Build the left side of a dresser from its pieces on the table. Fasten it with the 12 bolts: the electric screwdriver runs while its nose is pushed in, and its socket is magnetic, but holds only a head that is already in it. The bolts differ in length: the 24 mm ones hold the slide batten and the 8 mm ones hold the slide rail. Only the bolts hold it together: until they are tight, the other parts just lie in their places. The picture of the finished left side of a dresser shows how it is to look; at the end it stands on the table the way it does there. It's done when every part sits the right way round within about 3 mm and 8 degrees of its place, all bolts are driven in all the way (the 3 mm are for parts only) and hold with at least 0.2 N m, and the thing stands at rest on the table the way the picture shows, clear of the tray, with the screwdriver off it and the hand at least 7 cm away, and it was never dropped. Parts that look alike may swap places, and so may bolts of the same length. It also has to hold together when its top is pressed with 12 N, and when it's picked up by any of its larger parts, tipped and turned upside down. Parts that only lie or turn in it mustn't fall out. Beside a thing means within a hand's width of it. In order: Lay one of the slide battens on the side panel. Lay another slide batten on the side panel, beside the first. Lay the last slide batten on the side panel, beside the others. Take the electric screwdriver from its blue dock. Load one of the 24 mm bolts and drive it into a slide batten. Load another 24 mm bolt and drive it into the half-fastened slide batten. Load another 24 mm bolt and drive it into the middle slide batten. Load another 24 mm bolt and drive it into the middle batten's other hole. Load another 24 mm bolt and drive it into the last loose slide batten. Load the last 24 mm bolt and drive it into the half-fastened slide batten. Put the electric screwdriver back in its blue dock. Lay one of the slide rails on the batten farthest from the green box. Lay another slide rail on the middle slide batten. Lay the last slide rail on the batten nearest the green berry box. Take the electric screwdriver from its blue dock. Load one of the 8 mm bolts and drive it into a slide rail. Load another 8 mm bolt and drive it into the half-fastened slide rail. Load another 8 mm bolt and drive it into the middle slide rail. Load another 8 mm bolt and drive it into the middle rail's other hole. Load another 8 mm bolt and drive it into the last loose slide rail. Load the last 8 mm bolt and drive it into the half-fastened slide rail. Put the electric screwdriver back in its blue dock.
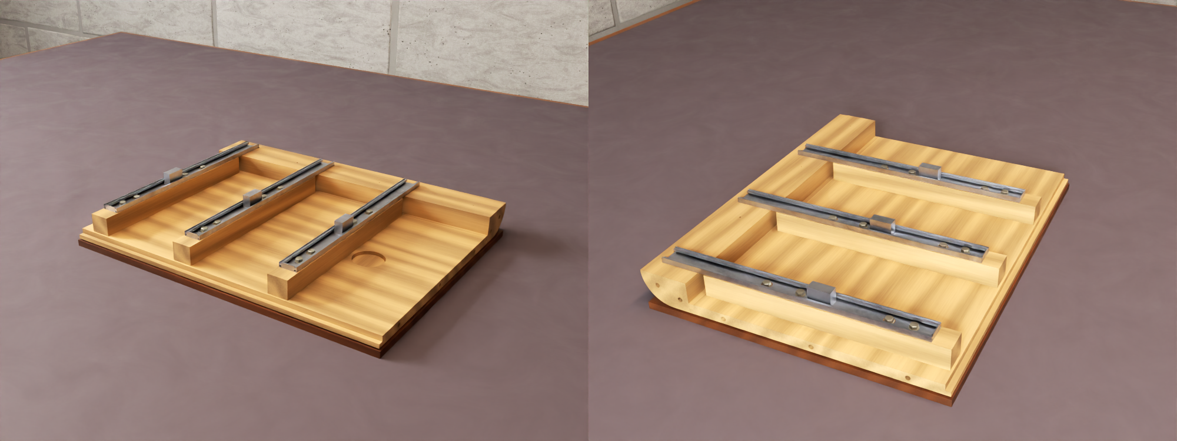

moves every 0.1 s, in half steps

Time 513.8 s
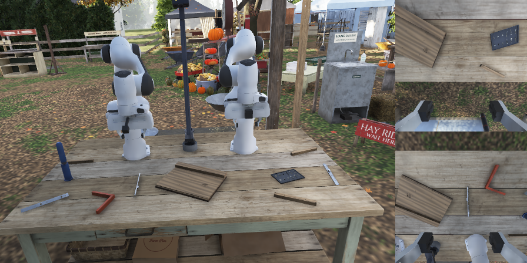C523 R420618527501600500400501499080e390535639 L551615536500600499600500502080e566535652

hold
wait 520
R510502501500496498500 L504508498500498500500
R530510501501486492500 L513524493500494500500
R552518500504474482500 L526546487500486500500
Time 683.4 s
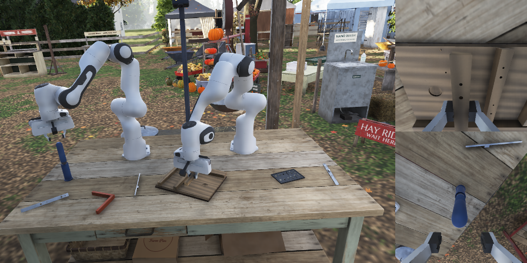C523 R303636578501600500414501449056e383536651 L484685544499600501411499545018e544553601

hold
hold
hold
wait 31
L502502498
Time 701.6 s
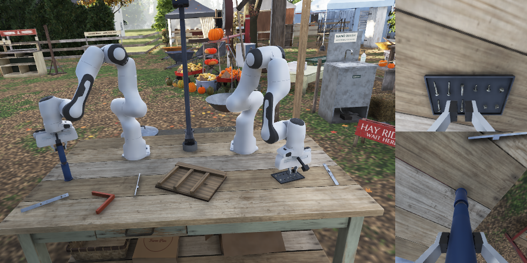C523 R303653578501600500414501449032e377536643 L616692556500600500405500469010e587547609

hold
hold
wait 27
L500504500
L498514502500498500500
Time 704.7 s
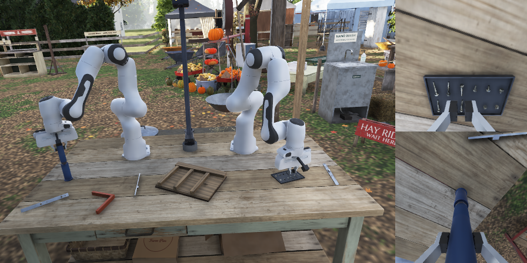C523 R303653578501600500414501449032e377536643 L616693556500600500405500469010e587547609

L498522502
L498524500
L500520498
L500516500
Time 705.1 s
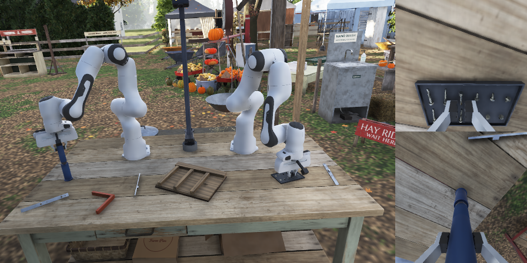C523 R303653578501600500414501449032e377536643 L616698556500600500405500468010e589550605

L500510500
L500506502
L500504500
L500504500
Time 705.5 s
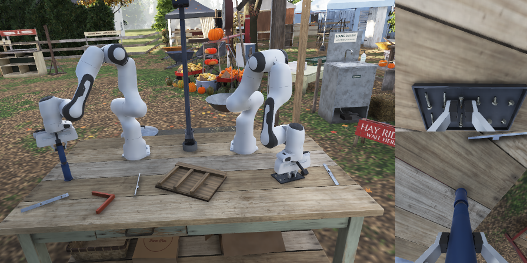C523 R303653578501600500414501449032e377536643 L616699556500600500405500468010e590551603

hold
L500502500
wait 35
R502498500 L500500500500500500490
R502488500
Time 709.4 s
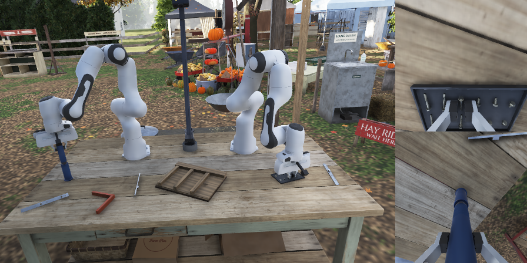C523 R303653578501600500414501449032e377536643 L616699556500600500405500468010e590551603

R500474500
R500456502
R498440502
R498418500
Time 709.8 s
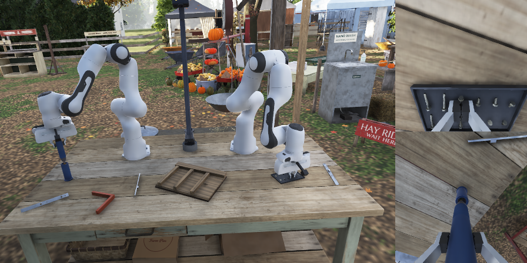C523 R303645579502600500414502449032e380535648 L616699556500600500405500468002e590551603

R498402498 L500498500
R500390498 L500484500500498500500
R504390496500498500500 L496470500502492502500
R527398493500494500500 L480458496505476509500
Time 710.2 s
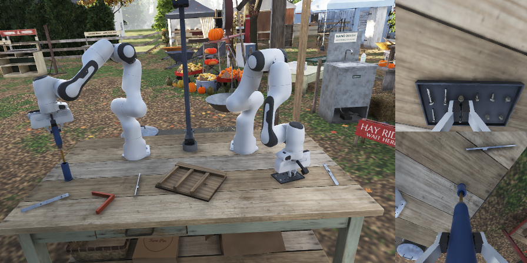C523 R304624579502600500414502449032e387536658 L615696556499600500406499465002e588549606

R554412488500492500500e540510541 L464456494511460513500
R578438483500492502500 L453460489514450516500
R597464481500490500500 L445472488518446518500
R607484480500490500500 L445480490520444516500
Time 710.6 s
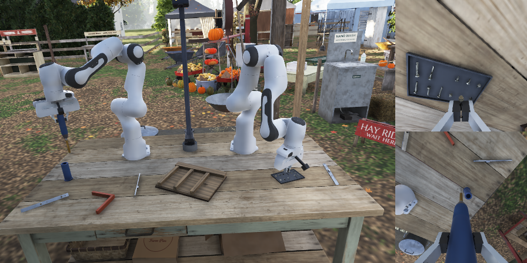C523 R316611576501600500417501444032e395539667 L608689555489599505421495439002e583545612

R607492478500490498500 L449482488522442515500
R607496476500488498500 L451486488524444515500
R609498478500486498500 L453488489525446513500
R609498478500486500500 L453492491527446511500
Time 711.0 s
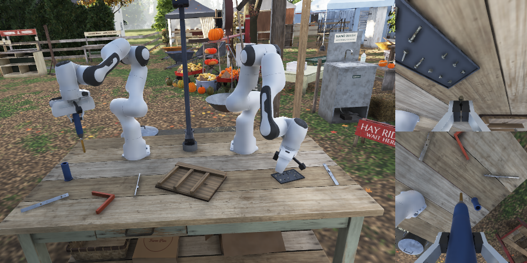C523 R342609571501600501423501437032e399543676 L596685552473595515459502409002e581544611

R607498478500486500500 L455492489529446511500
R609498478500486498500 L457492491531448512500
R609500480500486498500e502510520 L459492491533448510500
R609500480498484500500 L459492491536450506500
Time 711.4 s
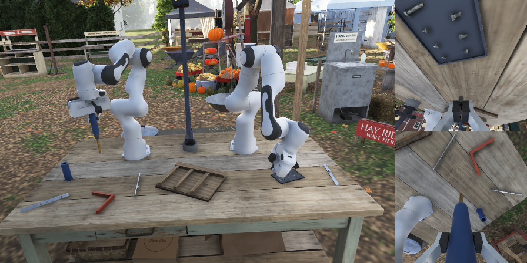C523 R362610567501600501428501430032e400545681 L588684550461589521492519402002e580546609

R609500480498484500500 L460490494538452506500
R609500478500484498500 L460490494538452506500
R607500478500484498500 L463492492540452504500
R607498478500484498500 L463492492542456503500
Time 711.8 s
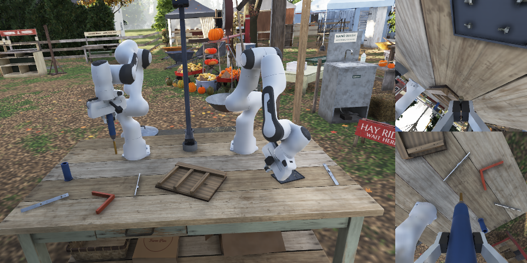C523 R388610563500600501438501422032e397545682 L578682548447579529529549418002e580548605

R609498478498484498500e494490481 L462492494544458503500
R609498478498484498500 L461490492544458501500
R609500480500484498500 L461492492546460501500
R609498480500484498500 L461490492548462499500
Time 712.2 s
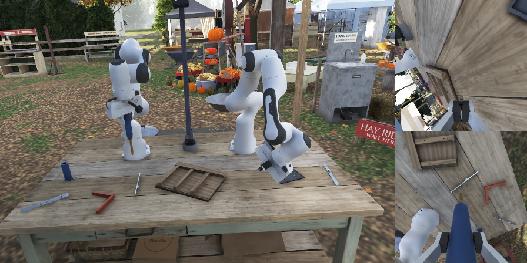C523 R410610559501600501447501415032e396543677 L570680547436568535550572452002e580551600

R609498480500484500500 L462492494550464500500
R609498478498484500500 L461490492551466498500
R611500478498484498500 L461492492553468498500
R611500478500484498500 L461492492553470496500
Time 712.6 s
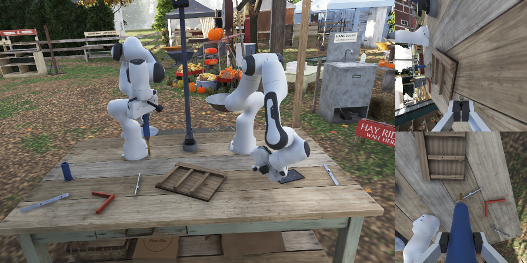C523 R433610555500600501457501410032e396539667 L561678545427555541559581497002e580555595

R609500476500484498500 L461492492553470496500
R609500476500484498500 L459490491555474496500
R609500478498484498500 L457488489557476496500
R609500478498484498500 L455490489557478494500
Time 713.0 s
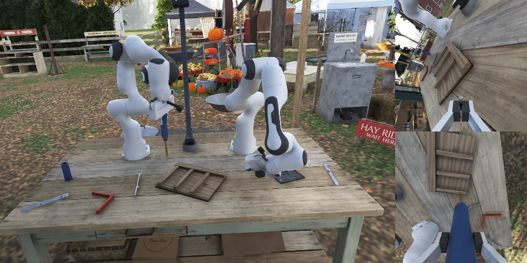C523 R453610550500600501466501406032e398536653 L554676544421542545558573536002e580559590

R609498478498486498500 L455490491557480494500
R609498478500486500500 L453490491559482495500
R609498478500486500500 L451488488559484495500
R609500480500488498500 L447488488559488495500
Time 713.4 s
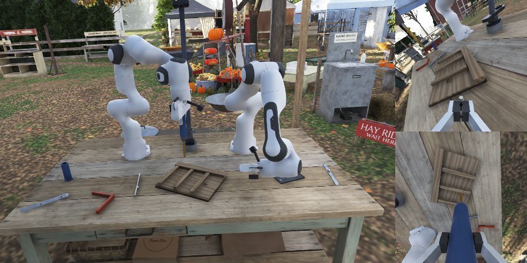C523 R479610546499600501478501402032e401537634 L542673541415524548553541574002e578564585

R607500480500488498500 L443488488559490495500
R607500482500488498500 L443488488555492494500
R607502482500490498500 L447488488547494495500
R609502482500490498500e543552408 L455490489528498497500
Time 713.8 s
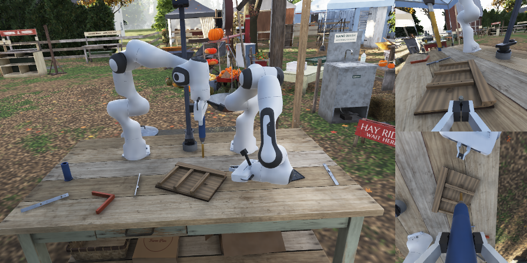C523 R499610542500600501485501401032e407544614 L532671539413510549550509586002e576569581

R607504480500490498500 L464494494514500500500
R597508481498492498500 L480496496
R582516485498494500500
R553522490
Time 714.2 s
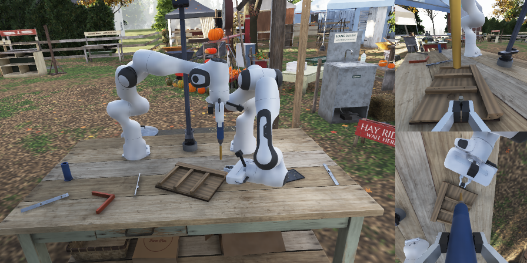C523 R523612538500600501492501400032e419557599 L525670537413505549549500587002e574570580

R527524495
R508514497
hold
hold
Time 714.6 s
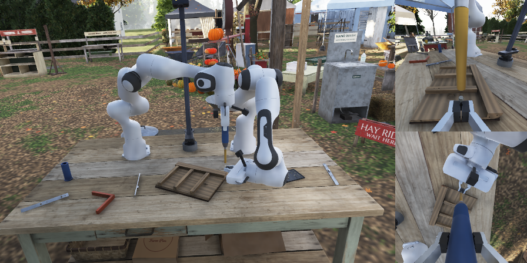C523 R526616537500600501492501400032e422560597 L526670538413505549549500587002e574570580

R500496502
hold
hold
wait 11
R500500498
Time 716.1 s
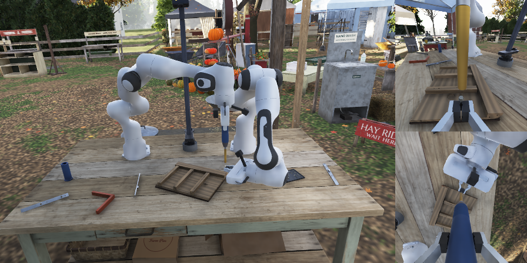C523 R526616537500600501492501400032e422559597 L526670537413505549549500587002e574570580

R500508498
R500516496
R500516498
R500508500
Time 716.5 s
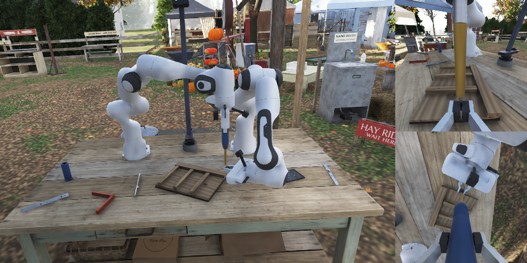C523 R526619537500600501492501400032e422560597 L526670537413505549549500587002e574570580

R500502500 L500498500
R500502500
hold
R500502500
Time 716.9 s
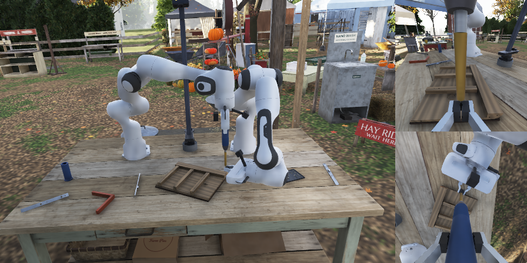C523 R526620537500600501492501400032e422560597 L526669537413505549549500587002e574570580

hold
R500502500
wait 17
R500502502
R498502502
R498502502
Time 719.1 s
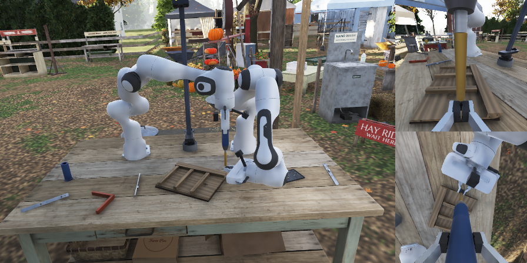C523 R526620537500600500492500400032e422560597 L526670538413505549549500587002e574570580

hold
R502502500
R502502498
R502502498
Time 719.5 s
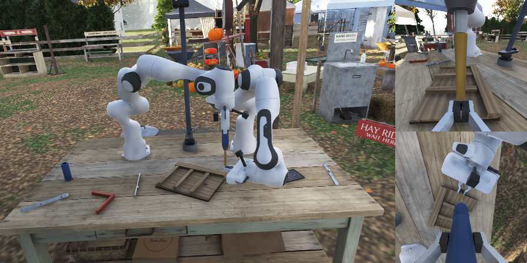C523 R526620537500600500492500400032e422560597 L526670538413506549549500587002e574570580

hold
R500502500
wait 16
R500502502
hold
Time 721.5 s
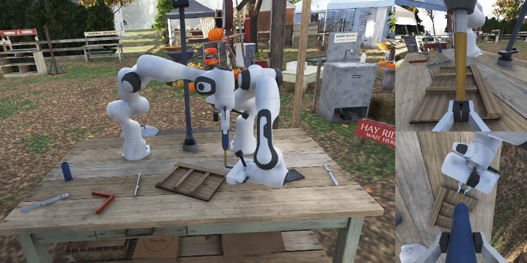C523 R526620537500600501492501400032e422560597 L526670537413505549549500587002e574570580

R500500502
R498500502
hold
R502500500
